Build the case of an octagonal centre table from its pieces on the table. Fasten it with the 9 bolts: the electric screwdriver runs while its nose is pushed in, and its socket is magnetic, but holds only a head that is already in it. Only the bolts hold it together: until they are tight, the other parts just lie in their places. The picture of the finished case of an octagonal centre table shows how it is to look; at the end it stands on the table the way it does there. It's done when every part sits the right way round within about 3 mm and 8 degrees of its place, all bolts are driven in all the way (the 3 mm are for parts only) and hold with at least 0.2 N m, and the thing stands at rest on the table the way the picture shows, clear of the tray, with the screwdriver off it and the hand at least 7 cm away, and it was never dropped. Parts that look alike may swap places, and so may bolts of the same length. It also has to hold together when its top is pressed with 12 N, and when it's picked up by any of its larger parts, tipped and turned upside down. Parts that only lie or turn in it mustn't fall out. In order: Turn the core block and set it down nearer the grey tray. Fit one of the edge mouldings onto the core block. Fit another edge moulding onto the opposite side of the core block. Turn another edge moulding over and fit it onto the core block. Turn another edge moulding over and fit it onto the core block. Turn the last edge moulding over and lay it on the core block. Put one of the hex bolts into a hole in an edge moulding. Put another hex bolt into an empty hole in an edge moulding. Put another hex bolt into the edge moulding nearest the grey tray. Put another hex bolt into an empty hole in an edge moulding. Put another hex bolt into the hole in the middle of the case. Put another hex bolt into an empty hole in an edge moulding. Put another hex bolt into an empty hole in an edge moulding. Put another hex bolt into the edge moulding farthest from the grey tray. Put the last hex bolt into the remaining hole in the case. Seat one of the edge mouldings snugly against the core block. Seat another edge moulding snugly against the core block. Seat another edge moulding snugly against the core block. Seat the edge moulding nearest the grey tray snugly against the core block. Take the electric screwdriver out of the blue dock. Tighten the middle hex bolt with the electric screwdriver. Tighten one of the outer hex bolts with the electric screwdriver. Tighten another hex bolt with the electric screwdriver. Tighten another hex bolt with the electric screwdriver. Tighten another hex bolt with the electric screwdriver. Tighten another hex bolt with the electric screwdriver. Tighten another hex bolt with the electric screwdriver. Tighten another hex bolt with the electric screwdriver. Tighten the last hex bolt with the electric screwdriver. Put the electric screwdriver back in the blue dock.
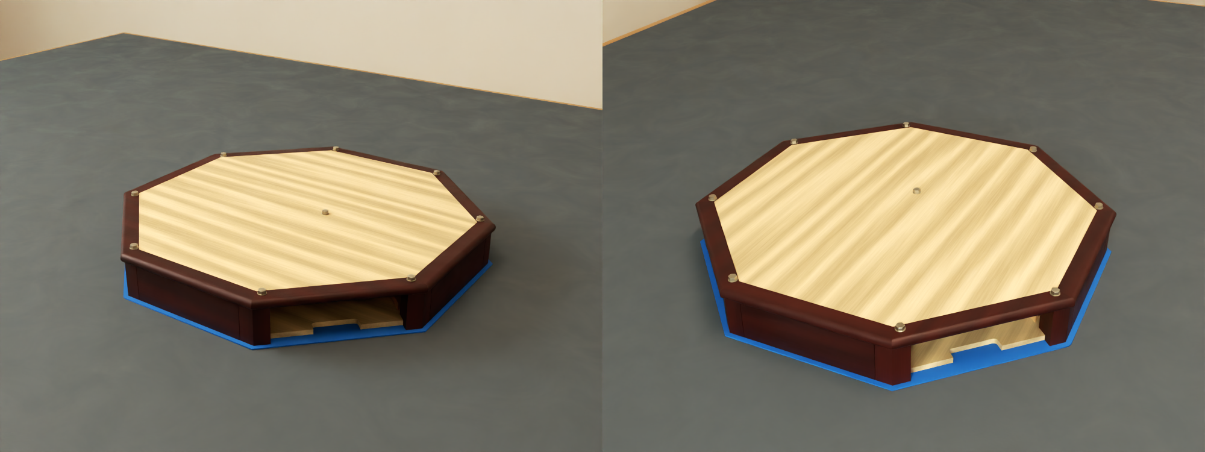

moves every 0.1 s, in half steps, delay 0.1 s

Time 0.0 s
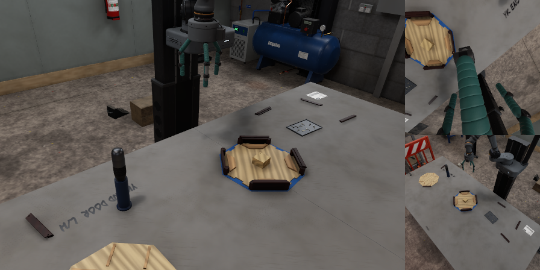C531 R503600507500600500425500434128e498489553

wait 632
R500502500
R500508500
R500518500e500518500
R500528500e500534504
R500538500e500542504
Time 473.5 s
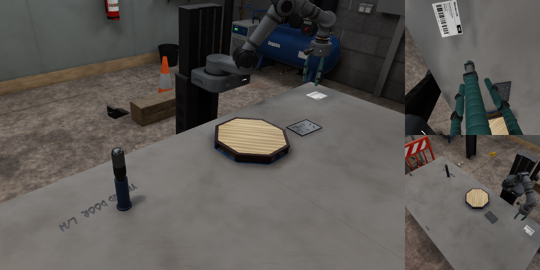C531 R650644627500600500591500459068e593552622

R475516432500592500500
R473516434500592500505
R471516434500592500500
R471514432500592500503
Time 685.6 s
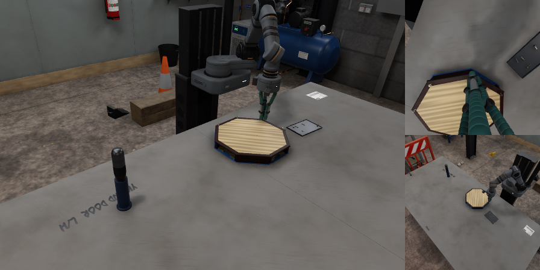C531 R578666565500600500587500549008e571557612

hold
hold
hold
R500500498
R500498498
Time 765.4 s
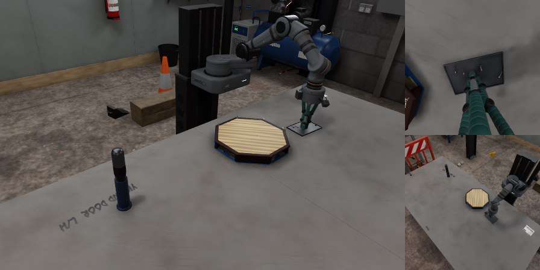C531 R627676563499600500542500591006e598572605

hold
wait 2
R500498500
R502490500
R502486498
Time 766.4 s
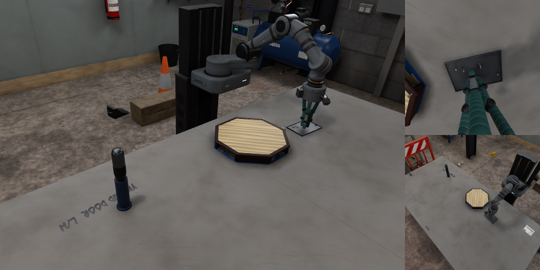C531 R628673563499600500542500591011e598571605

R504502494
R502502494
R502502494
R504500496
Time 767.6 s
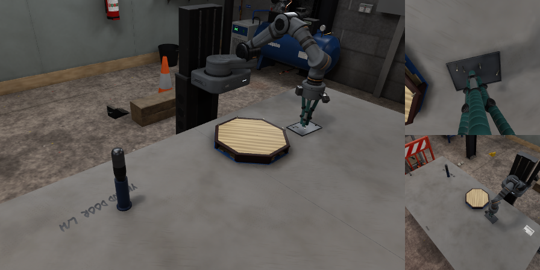C531 R627672564500600500542500591011e597569607

hold
hold
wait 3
R498500500
hold
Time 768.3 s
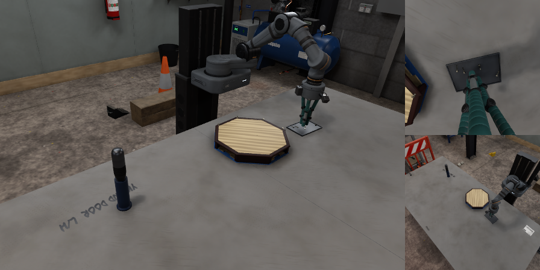C531 R627672564499600500542500591011e597569607

hold
hold
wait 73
R507502491
R515504483
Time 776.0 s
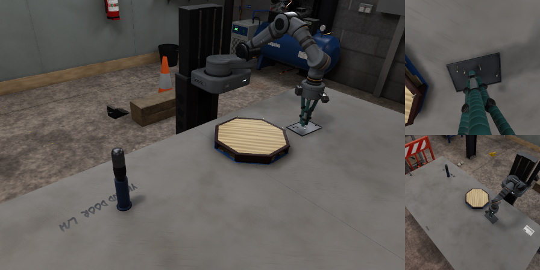C531 R627672564499600500542500591011e597569607

R516506479
R513504481
R511500483
R511500485
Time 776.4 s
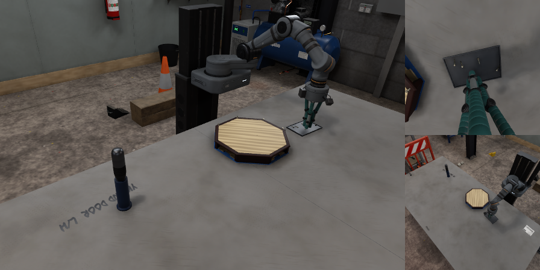C531 R630672560499600500542500591011e599572603

R506496496
R496490506
R487490517
R484496521
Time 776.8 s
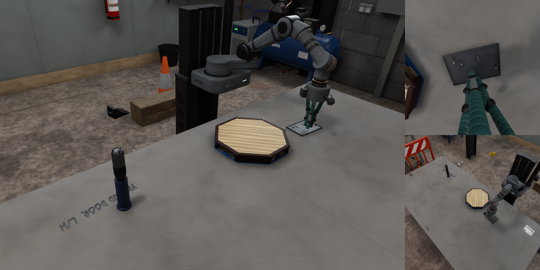C531 R630671560499600500542500591011e600572602

R489502517
R494502506
hold
hold
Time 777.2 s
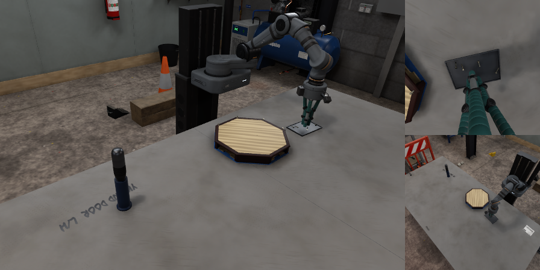C531 R628671562500600500542500591011e598570605

hold
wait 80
R506498494
R513496481
R513502481
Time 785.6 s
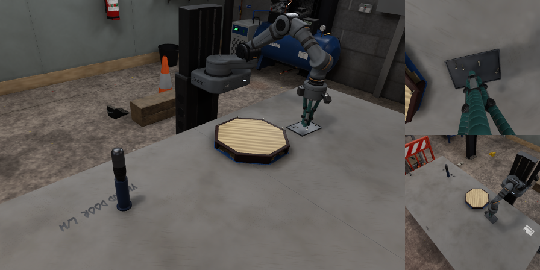C531 R628671562499600500542500591011e598570605

R507510489
R504512500
R502508500500500498503
R500506500
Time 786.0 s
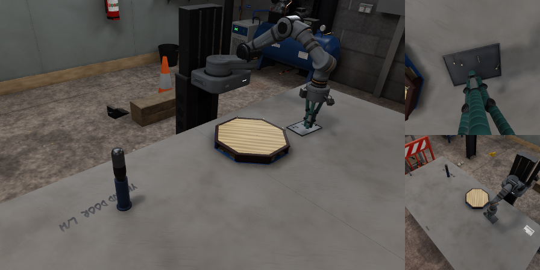C531 R630672559499600500542500591011e600572602

R498502500500500500495
hold
hold
hold
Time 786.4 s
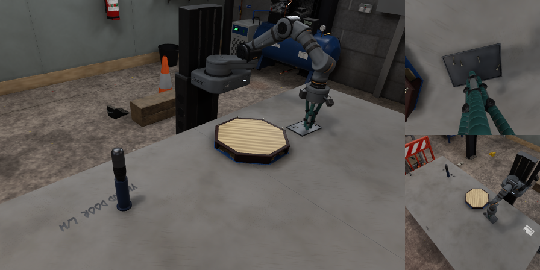C531 R630673559500600500542500591006e600573602

hold
hold
R500502500500500500493
hold
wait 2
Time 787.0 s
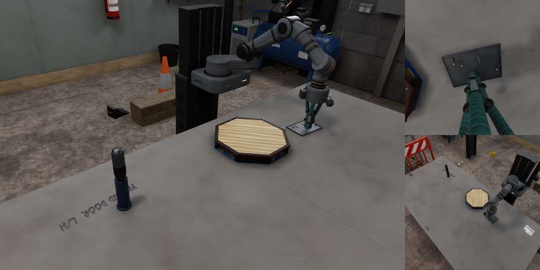C531 R630673559500600500542500591002e600573602

hold
hold
hold
R500500500500500496500
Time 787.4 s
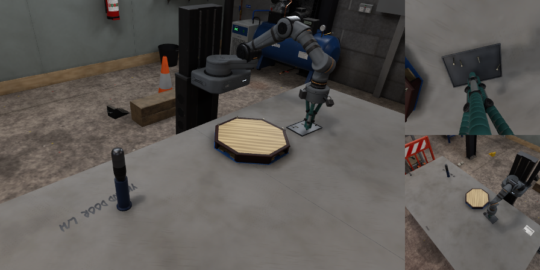C531 R630673559500600500542500591002e600573602

R500500500501500488500
R496500500503500480500
R494500498502500474500
R494500498502500472500
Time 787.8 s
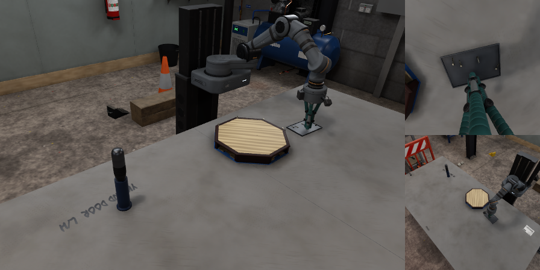C531 R630673559508600501541496591002e596571602

R496500500504500472500
R494500500504500472500
R494500498502500472500
R494502498502500470500
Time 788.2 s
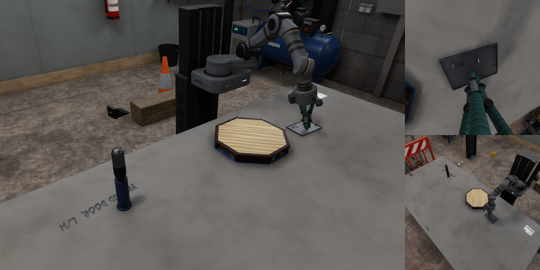C531 R629673560529596503539485591002e588569602

R494502500504500470500e461518491
R494502500504500472500
R496502500504500472500
R498502498503500480500
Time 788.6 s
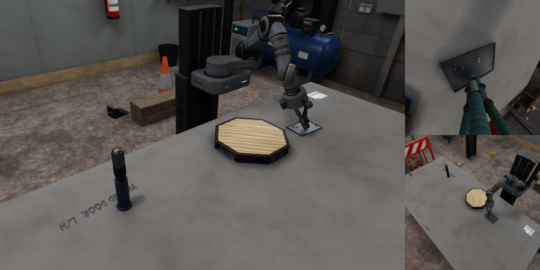C531 R628674559550587505535475590002e579572600

R498500498501500488509
hold
hold
hold
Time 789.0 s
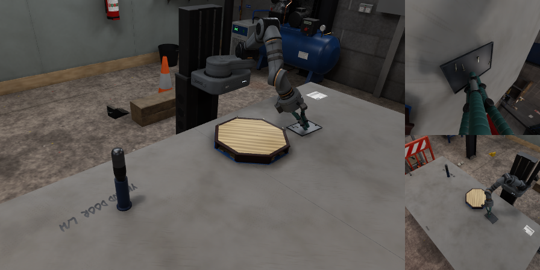C531 R627674559559581506532470590005e575574598

hold
hold
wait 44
R500500500500500500514
R500500500500500500503
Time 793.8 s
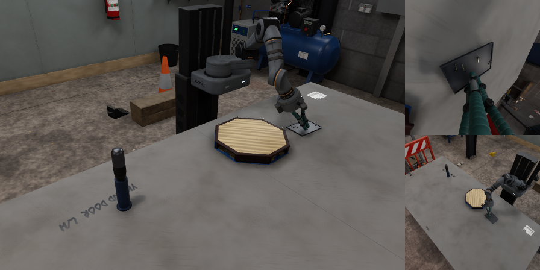C531 R627674559558581506532470590005e576574598

R500500500500500500505
hold
hold
R500498500
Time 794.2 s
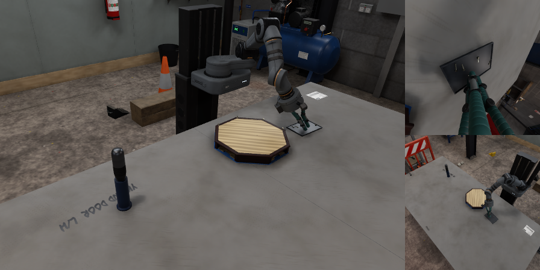C531 R627674559558581506532470590008e576574598

R500492500
R500488500494492500500
R500486500486482503500
R502490500472462506500
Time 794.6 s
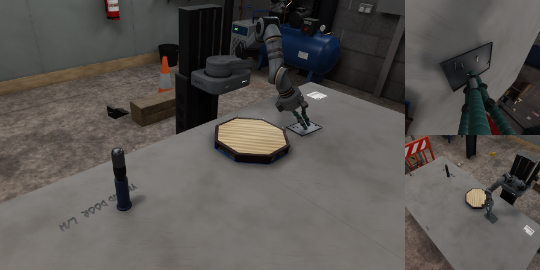C531 R627672559558581506529473592011e576573599

R504496502458440507500
R504500502452426507500
R504500500453422509500
R504500500455420509500
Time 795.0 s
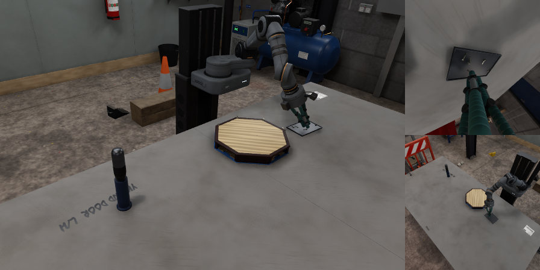C531 R628671559551586505483504599011e578572601

R504500500457420509500e515506515
R504502502459420509500
R504502502459418509500
R504498500461418509500
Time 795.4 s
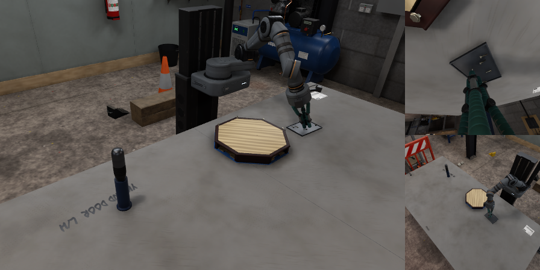C531 R629671560542591504430529565011e581573604

R504500500465418511500
R504502500467416510500
R504502500469414510500
R502500500473414512500
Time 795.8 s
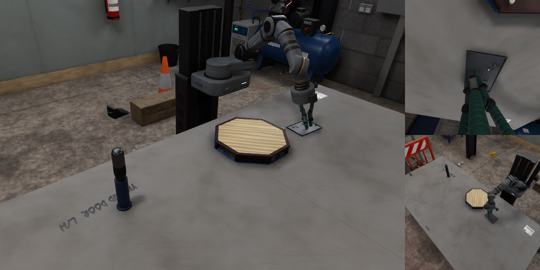C531 R629671559532595503405532501011e585573605

R502500500475414512500e520506503
R504500500475414512500
R504502502477412512500
R504502500481412511500
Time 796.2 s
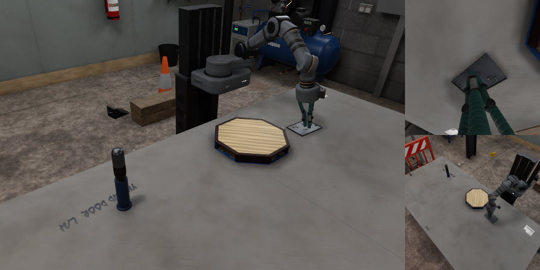C531 R630671560522598502424518437011e589573605

R504500500483410511500
R502498502485410511500
R504500502487410513500
R504500500489412513500e522508496
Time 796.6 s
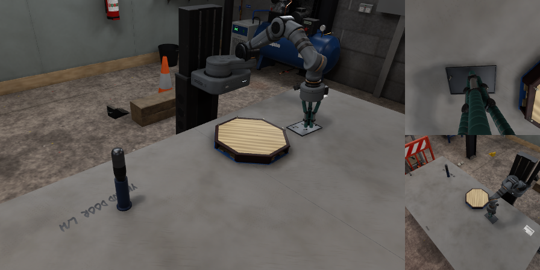C531 R631671560512599501481504402011e594573605

R502500500493412513500
R502500502495416512500
R504500500497426510500
R502502500498450506500
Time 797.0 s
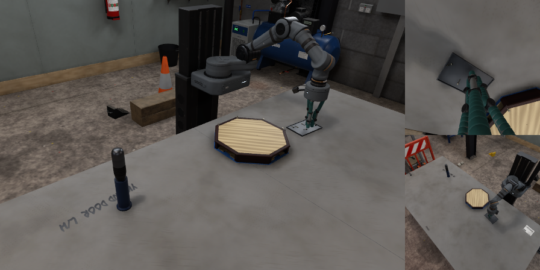C531 R631671560502600501544500410011e598574604

R500500500
hold
R500500500500500500500
hold
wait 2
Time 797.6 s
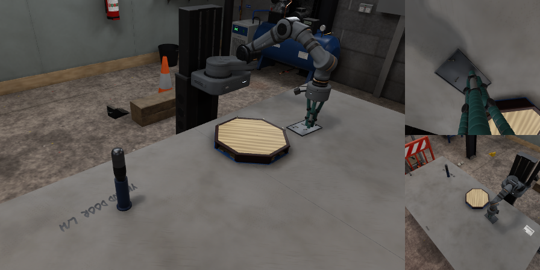C531 R631671559500600500558500418011e600574603

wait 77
R488498497
R473498490
R465496485
R463494485
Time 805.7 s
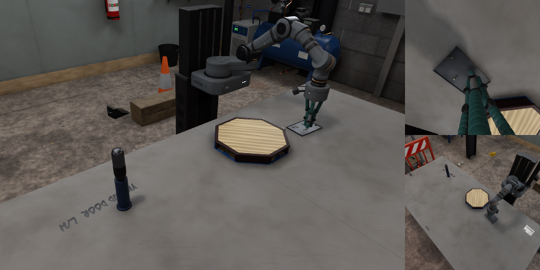C531 R629671558500600500558500418011e598573603

R465494485
R463496485
R463496485
R463496485
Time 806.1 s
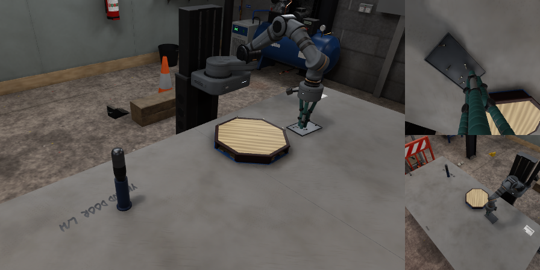C531 R621670555500600500558500418011e594571601

R463496485
R463496485
R463496485
R463496485
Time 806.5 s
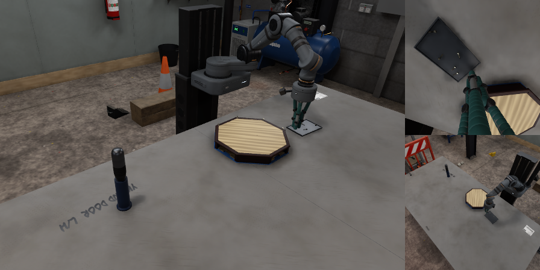C531 R613669552500600500558500418011e589569599

R463498487
R461498487
R463496485
R463496485
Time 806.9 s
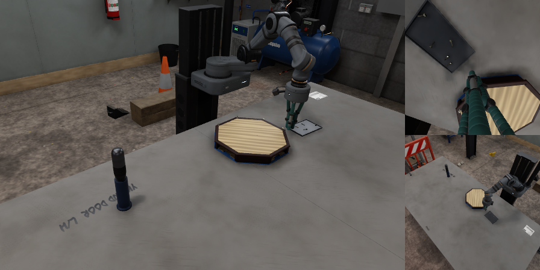C531 R604668549500600500558500418011e585568598

R463498485
R461496485
R455496481e481504491
R442498474
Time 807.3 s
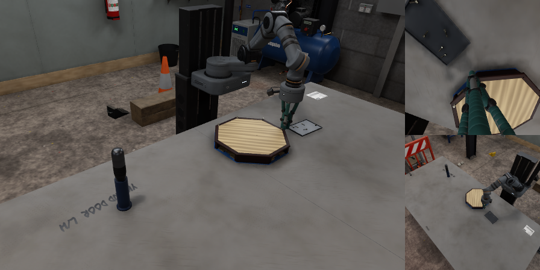C531 R599668547501600501558500419011e582567596

R430498469
R428496473
R428496477
R428496479
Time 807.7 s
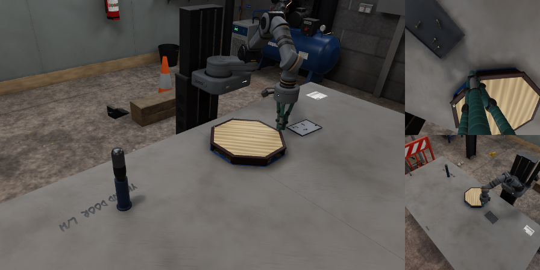C531 R593667543503600501559499419011e578567594

R426496479
R424496479
R424496479
R459498483
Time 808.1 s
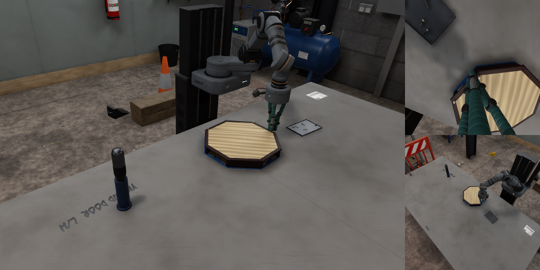C531 R580666539501600500558500419011e573566591

R469498486
R465496487
R461496485
R463498483
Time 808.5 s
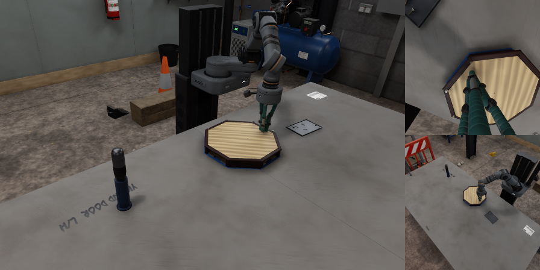C531 R572666536500600501558500418011e569566588

R465498485
R463496485
R463496485
R465496487
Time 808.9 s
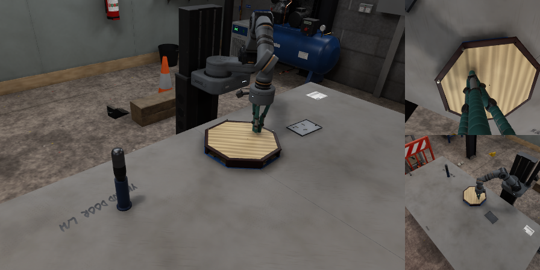C531 R564665532500600501558500418011e564566585

R465496487
R463496485
R463496485
R463496485
